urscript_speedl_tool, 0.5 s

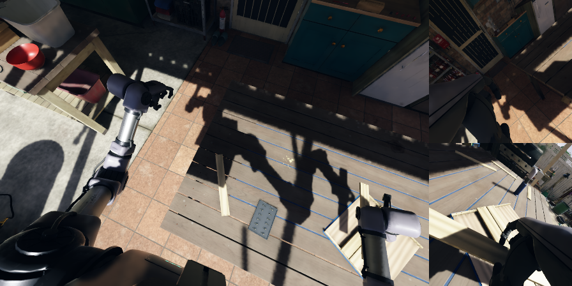R 645 736 -70, -12 99 9, 89 15 -44, 21, tips 15 22 109, 23 70 110, 5 45 63, -12 43 56, -28 40 51. L -233 598 436, 0 100 0, -49 0 -87, 30, tips 15 -16 109, 24 -77 110, 5 -44 74, -11 -40 66, -27 -38 60. Base. Head 20 69. Camera 1585, 0 93 36, 100 0 0

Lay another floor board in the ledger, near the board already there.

speedl(in_tool([-0.068, 0.155, -0.027, 0.01, 0.05, 0.69]), a=5) # right
rq_move(240) # right
set_thumb([0.000, 0.000, 0.000]) # right
set_index([0.000, 0.000, 0.000]) # right
set_middle([0.000, 0.000, 0.000]) # right
set_ring([0.000, 0.000, 0.000]) # right
set_little([0.000, 0.000, 0.000]) # right
speedl(in_tool([0.000, 0.000, 0.000, 0.00, 0.00, 0.00]), a=5) # left
rq_move(176) # left
set_thumb([0.000, 0.000, 0.000]) # left
set_index([0.000, 0.000, 0.000]) # left
set_middle([0.000, 0.000, 0.000]) # left
set_ring([0.000, 0.000, 0.000]) # left
set_little([0.000, 0.000, 0.000]) # left
set_base([0.000, 0.000, 0.000])
set_head([0.00, 0.00])
